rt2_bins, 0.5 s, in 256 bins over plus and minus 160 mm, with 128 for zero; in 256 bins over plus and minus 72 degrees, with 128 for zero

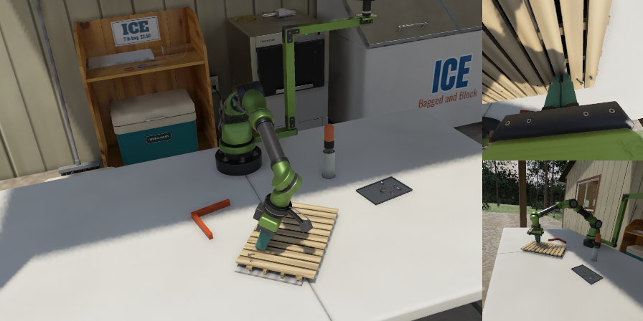R 515 -78 807, -20 -27 -94, 80 -61 0, 6. Camera 1477 -346 1622, -85 20 -49, 27 96 -8

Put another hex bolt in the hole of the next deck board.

0 128 129 126 128 128 128 245
